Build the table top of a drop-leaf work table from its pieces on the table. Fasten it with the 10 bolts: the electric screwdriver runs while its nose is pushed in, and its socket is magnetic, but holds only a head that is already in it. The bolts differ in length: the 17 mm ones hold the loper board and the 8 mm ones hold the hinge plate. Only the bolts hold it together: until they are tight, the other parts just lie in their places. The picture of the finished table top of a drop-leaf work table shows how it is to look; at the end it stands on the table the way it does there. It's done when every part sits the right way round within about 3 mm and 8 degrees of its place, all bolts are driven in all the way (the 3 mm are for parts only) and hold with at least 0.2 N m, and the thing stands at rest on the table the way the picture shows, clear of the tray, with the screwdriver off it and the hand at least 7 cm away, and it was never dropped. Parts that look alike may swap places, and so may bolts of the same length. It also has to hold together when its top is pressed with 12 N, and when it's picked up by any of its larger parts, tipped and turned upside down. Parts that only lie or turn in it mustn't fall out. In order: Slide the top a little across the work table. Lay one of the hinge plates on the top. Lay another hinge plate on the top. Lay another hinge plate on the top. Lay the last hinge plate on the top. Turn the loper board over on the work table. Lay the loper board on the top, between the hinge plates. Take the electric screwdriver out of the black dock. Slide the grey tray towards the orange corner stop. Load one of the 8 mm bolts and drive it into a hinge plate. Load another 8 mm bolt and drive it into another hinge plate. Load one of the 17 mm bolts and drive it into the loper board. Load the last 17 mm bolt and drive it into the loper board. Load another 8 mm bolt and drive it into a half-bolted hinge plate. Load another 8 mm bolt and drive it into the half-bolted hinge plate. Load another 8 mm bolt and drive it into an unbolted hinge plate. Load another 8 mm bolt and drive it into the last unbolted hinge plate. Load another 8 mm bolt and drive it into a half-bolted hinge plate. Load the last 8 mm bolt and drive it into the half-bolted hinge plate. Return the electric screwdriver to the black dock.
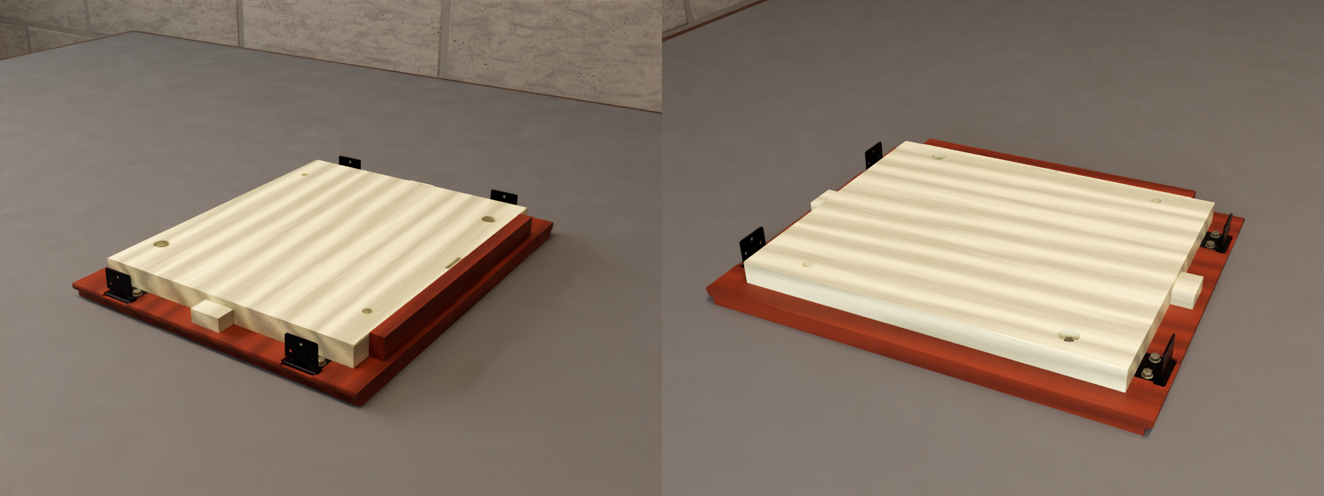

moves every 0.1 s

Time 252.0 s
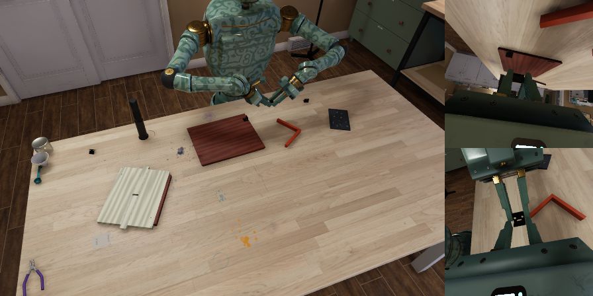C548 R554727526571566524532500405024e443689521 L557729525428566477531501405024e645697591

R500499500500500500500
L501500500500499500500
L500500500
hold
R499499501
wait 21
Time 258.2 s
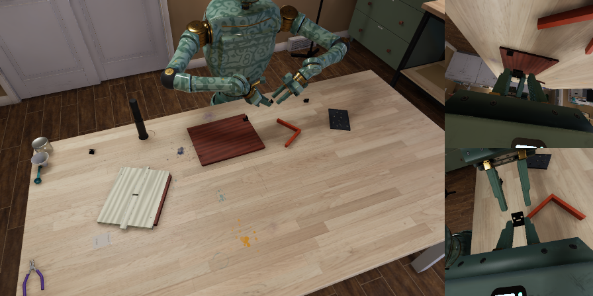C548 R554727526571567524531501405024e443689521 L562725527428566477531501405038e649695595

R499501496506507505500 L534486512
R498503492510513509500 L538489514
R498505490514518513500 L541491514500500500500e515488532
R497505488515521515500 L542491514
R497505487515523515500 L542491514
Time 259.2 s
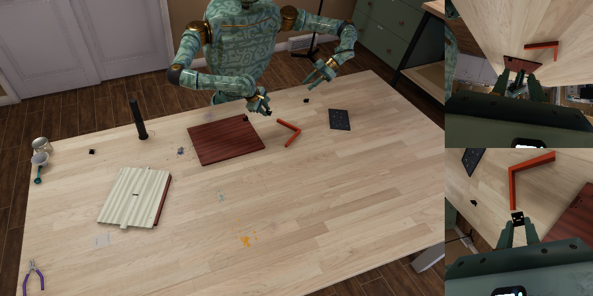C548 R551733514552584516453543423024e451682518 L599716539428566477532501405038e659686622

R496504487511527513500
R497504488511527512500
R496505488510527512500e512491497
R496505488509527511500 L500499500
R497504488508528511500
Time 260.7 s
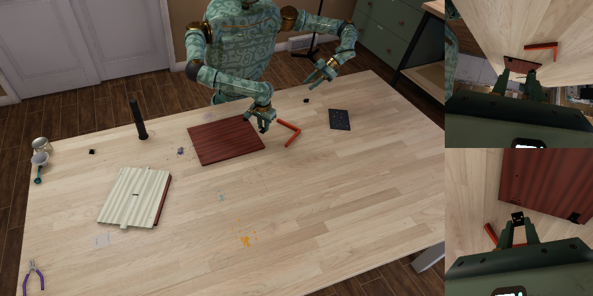C548 R546741493511599502429507570024e472676516 L599716539429566477531501405038e660686622

R496503489501530507500
R496505490501528507500
R497509493500521505500
R498511496499513503500
R499510498499507502500
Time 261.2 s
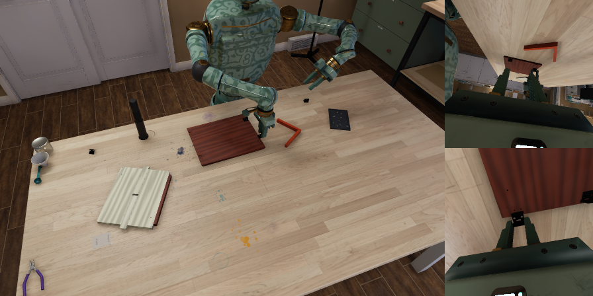C548 R544745488501600500465500594024e478677517 L599716539429566477531501405038e660686622

R500507500
R500503501500500500500
hold
hold
hold
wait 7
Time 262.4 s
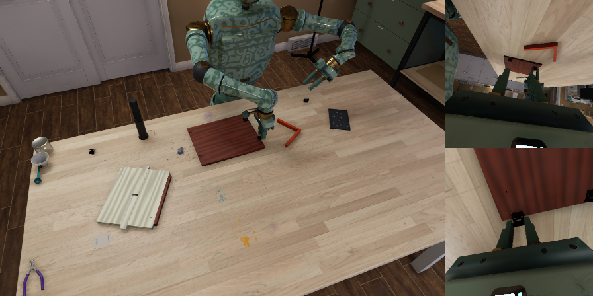C548 R544747488500600500467500595024e479678517 L599716539428566477531501405038e660686622

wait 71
R500500500
R499501500499500500500
R499502500498500499500
R499504500497500499500
R499504500496499498500
R498505501496499498500
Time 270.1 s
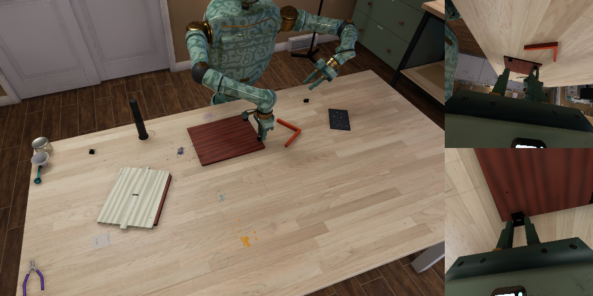C548 R544749488502600496467505594024e477679516 L599716539428566477531501405038e660686622

R498504500496499498500
R499504500496500499500
R499504500496500499500
R499504501497500499500
R499503501498499499500
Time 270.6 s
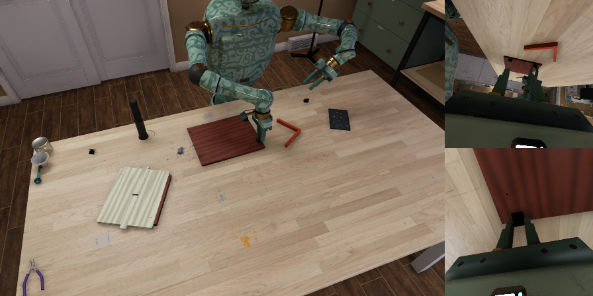C548 R543751488504599489466512593024e474681516 L599716539428566477531501405038e660686622

R500502501
R500501501499500500500
R500502501
R500499500
hold
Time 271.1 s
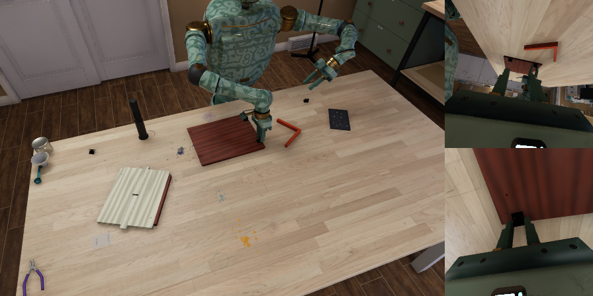C548 R543752488504599487466513593024e473681516 L599716539429566477531501405038e660686622

R500499500
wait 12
R500500501
hold
R499501501
R499502500
R499502500
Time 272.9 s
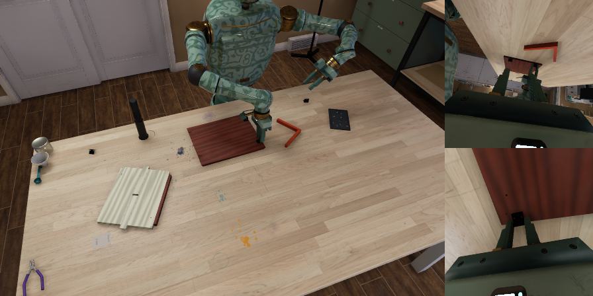C548 R543752488505599487466513593024e473681516 L599715539429566477531501405038e660686622

R499501501
R498501501501501500500
R498501502
R499501503502500501500
R499501503503500502500
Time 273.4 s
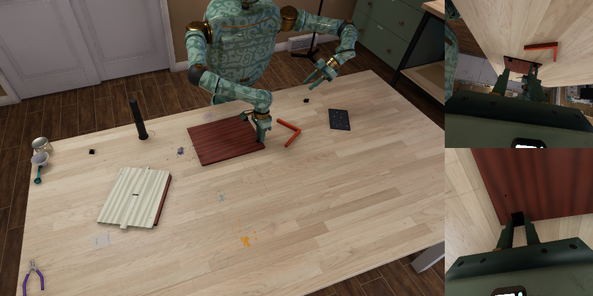C548 R542752488504599489466512593024e473681516 L599716539429566477531501405038e660686622

R499501502505500502500
R499502502507500502500
R499502501507500502500
R499502501506501502500
R499502500
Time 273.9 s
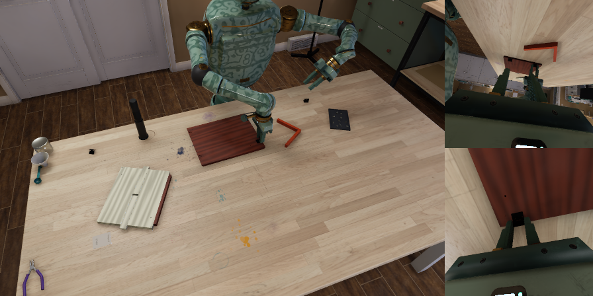C548 R542752488500600499466501594024e477682517 L599716539429566477531501405038e660686622

R499502500502500501500
hold
R499502500500500500500
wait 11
R499501500
R499500500
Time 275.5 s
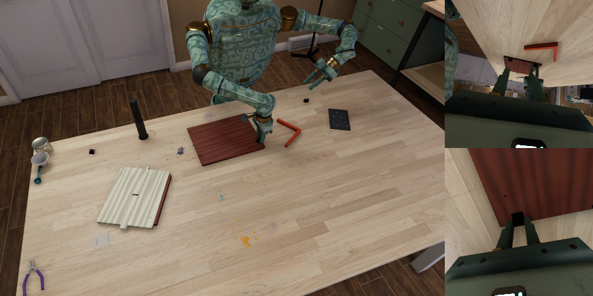C548 R542752488500600500466500594024e478682517 L599716539428566477531501405038e660686622

R499499500500500500514
R499499501500500500513
R500499501
hold
R500497500
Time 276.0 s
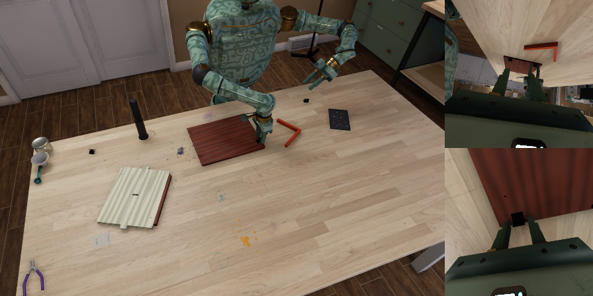C548 R542752488500600500466500594037e478682517 L599716539428566477531501405038e660686622

R500493500
R500486500
R500479501
R499477500
R499481500
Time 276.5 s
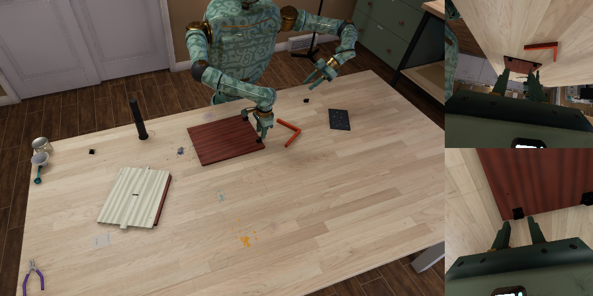C548 R542743488500600500466500594037e477677516 L599715539428566477531501405038e660686622

R500488500
R500495501
hold
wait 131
B500499500
B500494500
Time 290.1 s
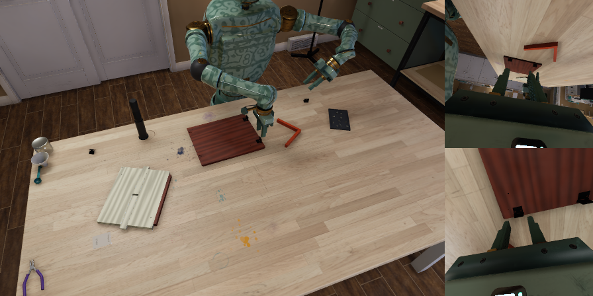C548 R542742488500600500466500594037e477675516 L599716539428566477531501405038e659686622

B500486500
B500476500
B500466500
B499457500
B499449500
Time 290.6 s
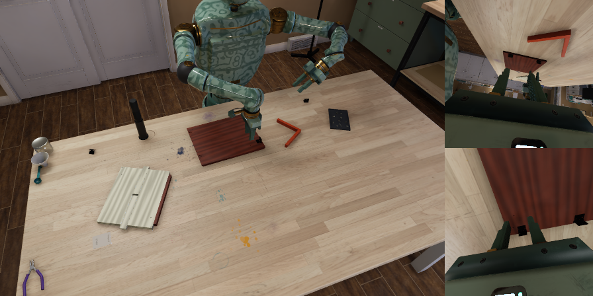C548 R526742482500600500466500594037e463675512 L583716534428566477531501405038e646686617

B500443500
B500437501
B500434501
B499431500
B499429500
